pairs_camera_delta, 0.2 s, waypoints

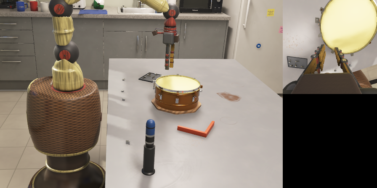R 143 -156 1705, -2 92 39, -30 37 -88, 32. Base. Camera 694, 3 -92 -39

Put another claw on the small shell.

position x=-81 y=+12 z=+16 rotation rx=+0.5 ry=-16.8 rz=-6.6 | base forward=+0 left=-1 turn_left=+0.0
